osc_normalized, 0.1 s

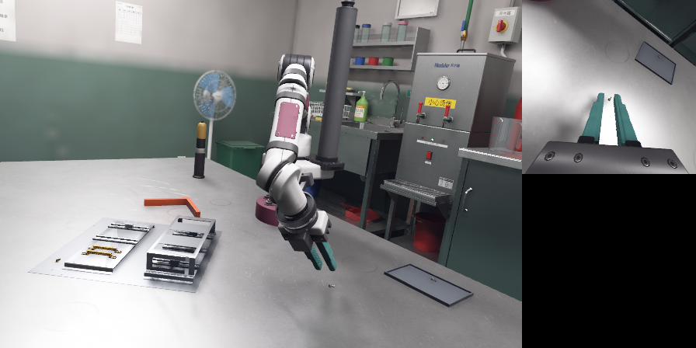R 181 358 50, -63 -10 -77, -43 87 24, 18. Camera 711 862 376, -57 -79 -22, -82 56 10

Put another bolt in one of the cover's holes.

[0.014, -0.004, -0.006, -0.076, 0.125, -0.157, 0.64]
